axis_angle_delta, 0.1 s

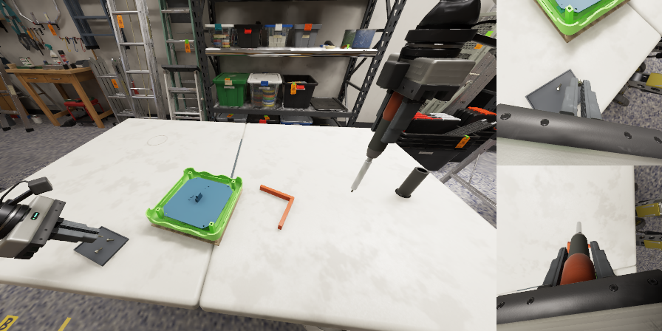R 389 -300 324, 0 0 -100, -97 25 0, 35. L 376 348 89, 19 -53 -83, -95 -33 0, 7. Base. Head -6 38. Camera 126 -9 468, 78 -8 -62, -10 -99 0

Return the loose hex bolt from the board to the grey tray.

right position: 0.0 0.0 0.1; gripper: 0.0
left position: -1.1 2.1 -1.6; rotation: -0.95 -0.27 -0.18 2.7; gripper: 0.8
base: 0.0 0.0 0.0
head: -0.1 0.0
